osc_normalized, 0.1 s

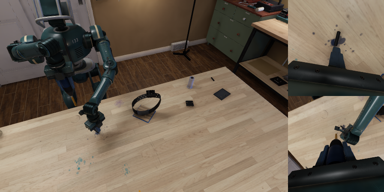R 546 -20 1147, 0 0 -100, 10 100 0, 38. L 594 50 798, -1 0 -100, -53 85 0, 0. Base. Camera 1222 104 1691, -64 26 -72, 37 93 0

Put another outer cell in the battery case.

[0.000, 0.000, 0.000, 0.000, 0.000, 0.000, 0.50, -0.045, -0.019, -0.018, 0.000, 0.000, 0.000, 1.00, 0.000, 0.000, 0.000]
